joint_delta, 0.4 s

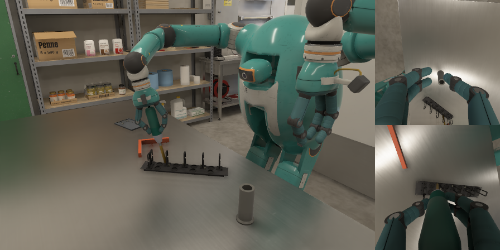R joints 97 42 -89 72 -68 76 75, 523 -90 905, -17 16 -97, -85 48 23, 26, tips 0 -22 145, 12 22 146, -12 20 146. L joints 69 93 -47 100 -79 97 26, 424 433 1041, 0 0 -100, 100 0 0, 22, tips 0 20 145, 12 -19 147, -12 -18 146. Torso joints 473. Base. Camera 883 732 1259, -48 -80 -36, -85 52 -2

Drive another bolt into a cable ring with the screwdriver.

R457462537328578579358485t500527489i500477491m500480492 L499500500500500499500501t500499500i500500500m500500500 B500500500
